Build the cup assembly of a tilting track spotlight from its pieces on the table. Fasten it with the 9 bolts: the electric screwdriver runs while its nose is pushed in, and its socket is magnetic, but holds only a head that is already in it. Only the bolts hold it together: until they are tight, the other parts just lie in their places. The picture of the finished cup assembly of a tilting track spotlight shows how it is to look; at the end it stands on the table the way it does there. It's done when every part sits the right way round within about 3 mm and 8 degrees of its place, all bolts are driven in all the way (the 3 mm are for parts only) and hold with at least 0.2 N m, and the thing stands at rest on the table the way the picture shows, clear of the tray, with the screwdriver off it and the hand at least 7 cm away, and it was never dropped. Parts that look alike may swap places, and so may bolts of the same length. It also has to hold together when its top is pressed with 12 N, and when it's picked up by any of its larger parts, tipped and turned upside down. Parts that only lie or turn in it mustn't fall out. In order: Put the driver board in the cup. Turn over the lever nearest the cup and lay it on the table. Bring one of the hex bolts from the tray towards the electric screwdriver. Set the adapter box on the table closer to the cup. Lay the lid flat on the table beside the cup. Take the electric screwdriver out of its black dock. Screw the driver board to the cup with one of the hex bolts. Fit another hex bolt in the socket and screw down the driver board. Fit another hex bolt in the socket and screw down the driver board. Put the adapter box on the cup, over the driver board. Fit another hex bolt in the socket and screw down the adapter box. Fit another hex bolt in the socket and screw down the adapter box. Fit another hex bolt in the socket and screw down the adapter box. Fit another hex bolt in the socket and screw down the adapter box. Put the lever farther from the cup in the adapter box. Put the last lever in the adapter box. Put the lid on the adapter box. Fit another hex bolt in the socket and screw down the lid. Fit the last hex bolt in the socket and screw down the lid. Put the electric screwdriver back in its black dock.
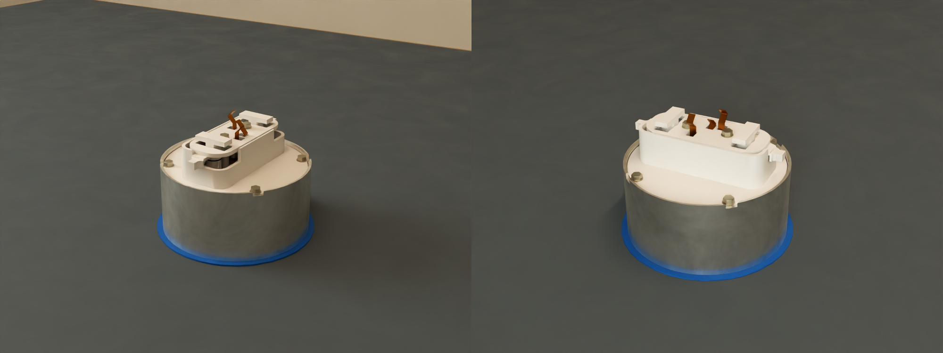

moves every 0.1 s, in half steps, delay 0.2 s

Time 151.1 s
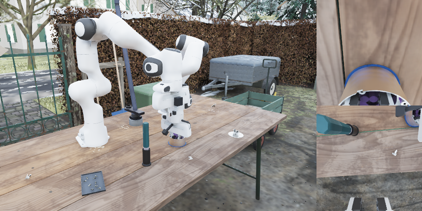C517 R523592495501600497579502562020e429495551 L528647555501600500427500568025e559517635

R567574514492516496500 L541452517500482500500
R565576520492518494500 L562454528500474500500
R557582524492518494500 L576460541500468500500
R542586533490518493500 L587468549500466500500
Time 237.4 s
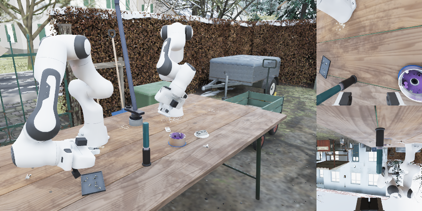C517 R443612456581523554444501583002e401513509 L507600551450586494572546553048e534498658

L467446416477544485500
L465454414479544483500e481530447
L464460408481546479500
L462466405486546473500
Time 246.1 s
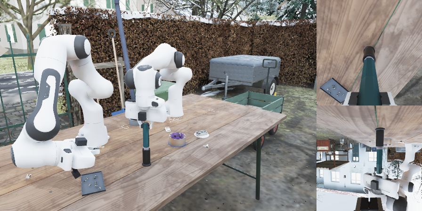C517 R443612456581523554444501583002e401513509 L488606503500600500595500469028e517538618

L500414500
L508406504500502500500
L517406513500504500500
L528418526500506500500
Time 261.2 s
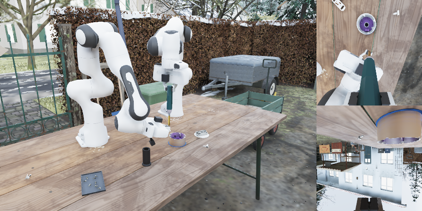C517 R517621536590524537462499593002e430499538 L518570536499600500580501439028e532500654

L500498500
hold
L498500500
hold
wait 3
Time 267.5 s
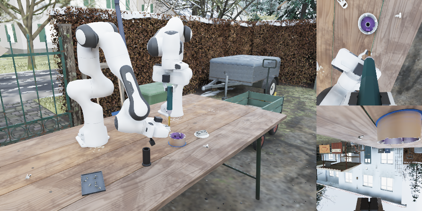C517 R517621536590524537462499593002e430499538 L518570536499600500584501446028e532500654

hold
hold
hold
hold
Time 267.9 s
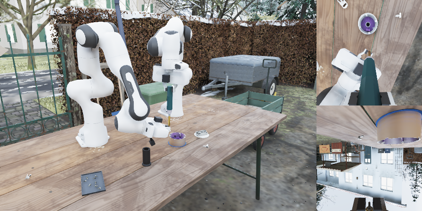C517 R517621536590524537462499593009e430499538 L518570536499600500584501446028e532500654

L500496500
R498500498
R492498498 L500494504
R480492493 L501498512
R467484482496500504500 L505510522
R454476467491500509500 L510526537
R443468456487498515500 L515544551500498498500
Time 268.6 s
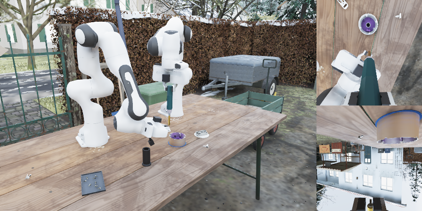C517 R514620534590525537462499593009e428497541 L518570537499600500584501446028e532498656

R435464446483496521500 L518558561
R430462438480496525500 L518566561
R428464433478494527500 L515566555
R424468429476494529500e477498577 L512562541
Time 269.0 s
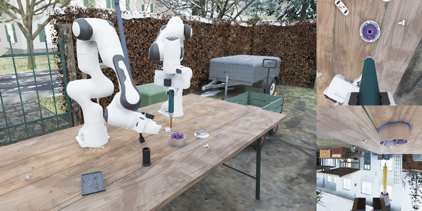C517 R502613524585539535461504592009e419492560 L521581549500600499584500446028e533495664

R420476425476494531500 L508556527
R417490423476492531500 L505548514
R415502423476492531500 L502538506
R415512423478492531500 L500526502
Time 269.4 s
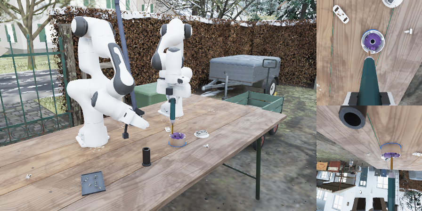C517 R485606509573561530455510589009e415492572 L524594556500600500584500446028e534495665

R418518425478490531500 L498514500
R422528429480490533500
R426536431480490533500 L500500500
R426542431480490531500
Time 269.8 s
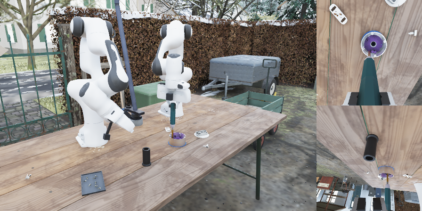C517 R467609493556580523446513583009e415492567 L523600557500600500584500446028e533496663

R426548431482490529500
R428554433482492529500
R430560438482492529500
R432564440484490529500
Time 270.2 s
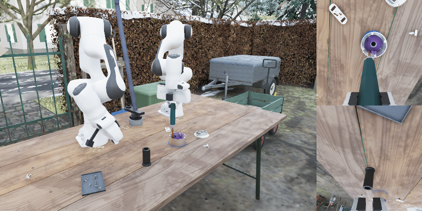C517 R451619478535592515437511577009e415492553 L523600557500600500584500446028e533496663

R436568440486490527500
R443570442486490525500
R447572447487492523500e478536408
R455572455489494519500
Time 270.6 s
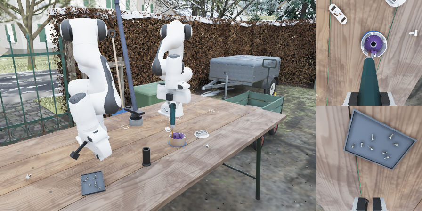C517 R437632465515599508430505571009e411497534 L523600557500600500584500446028e533496663

R464568466491496515500
R479558481493496510500
R489548489496498506500
R496534496
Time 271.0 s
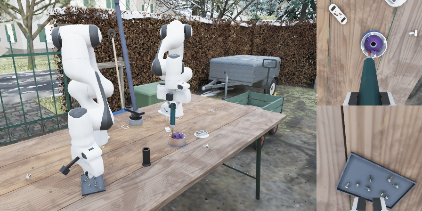C517 R428646457502600502427500568009e410505519 L524600557500600500584500446028e533496663

R498520500
R498508500
hold
hold
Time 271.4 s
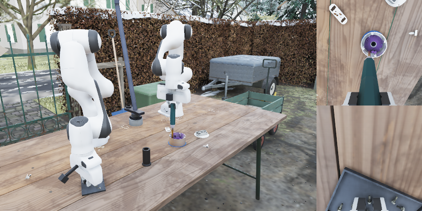C517 R427652456500600500426500568009e411508515 L523600557500600500584500446028e533496663

hold
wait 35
R500504500 L500498498
R500508500500498500500
R502510502 L500500498
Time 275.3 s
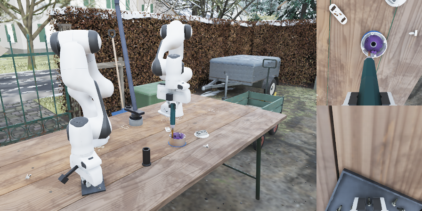C517 R427653456500600500426500568009e411508514 L523600557500600500584500446028e533496663

R502506500 L500502498
R500504500 L498502498
R500504500
L498500500
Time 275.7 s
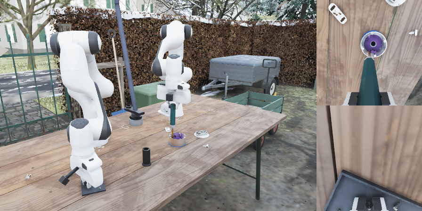C517 R427654456500600500426500567009e411509513 L523600556500600500584500446028e533496663

R500504500 L500502500
L500504500
hold
hold
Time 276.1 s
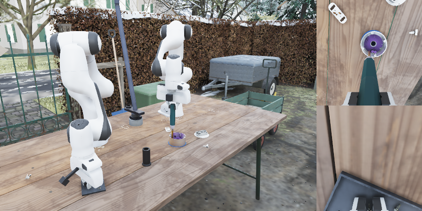C517 R427655456500600500426500567009e411510513 L523600556500600500584500446028e533496662

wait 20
R500500500500500500497
hold
hold
hold
R500500500500500500505
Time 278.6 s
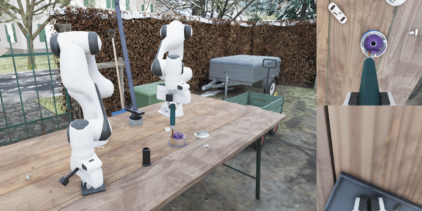C517 R427655456500600500426500567003e411510513 L523600556500600500584500446028e533496662

R502500502
R502500504500500500497
R502500502500500500497
hold
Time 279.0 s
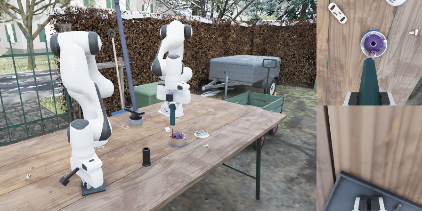C517 R427655456500600500426500567005e411509513 L523600556500600500584500446028e533496662

R500500500
hold
R500496500
R500492500500500500508
hold
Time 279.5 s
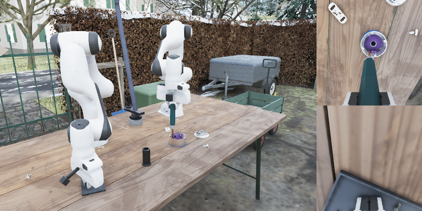C517 R427655457500600500426500567002e411509513 L523600556500600500584500446028e533496662

hold
hold
hold
hold
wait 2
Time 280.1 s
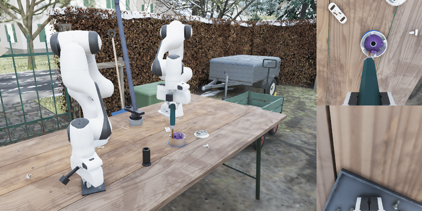C517 R427654457500600500426500567002e411509514 L523600556500600500584500446028e533496662

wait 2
R500500500500500500490
R500494500 L500500500
R500484502 L500496500
R506468506500502498500 L498496502
R515454513502502494500
R529438522505504488500
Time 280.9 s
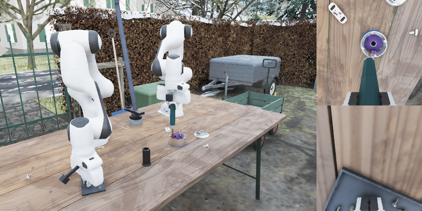C517 R427652457500600500426500567002e411506517 L523600556500600500584500446028e533496663

R540430533507506484500 L502498500
R554428541509506481500
R561432548513508477500 L500500500
R565434558516508475500
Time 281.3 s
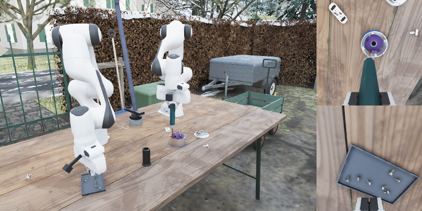C517 R434639462509600503429505570002e410498531 L523600557500600500584500446028e533496663

R566434564516508475500 L500502500
R568438566516508475500
R568442564516508473500 L500502500
R574448565518508471500
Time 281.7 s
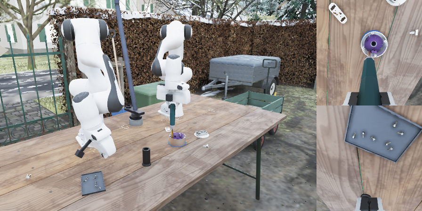C517 R448624475527596511435510575002e416493552 L523601556500600500584500446028e533496662

R580452565518510469500
R582458567520510469500
R582462567520508469500
R584472569520506469500
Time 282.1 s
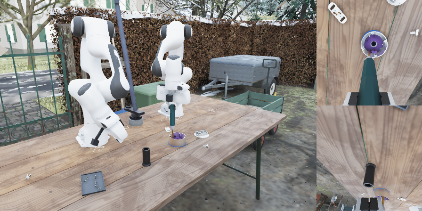C517 R464614489547586518443514581002e418492567 L523601556500600500584500446028e533496662

R584480571522508469500
R582490571524508469500
R578496571522506469500
R578504571522506469500
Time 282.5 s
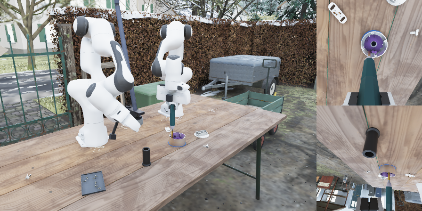C517 R482608504566571527451513586002e417492572 L523601556500600500584500446028e533496662

R578510569524506469500
R578520571524506469500
R576526571522506471500
R570532566522504473500
